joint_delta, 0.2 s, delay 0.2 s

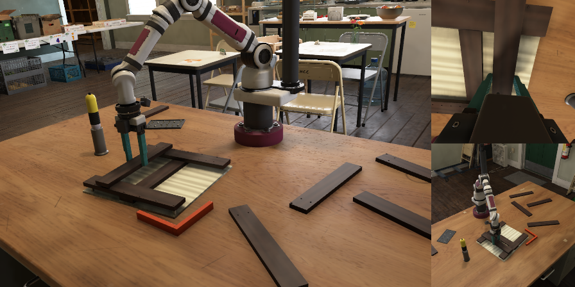R joints 20 45 92 -13 50 -41, 419 -155 50, 0 0 -100, 13 -99 0, 47. Camera 1049 673 506, -71 -59 -38, -62 78 -7

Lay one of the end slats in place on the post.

R500505500501495501490
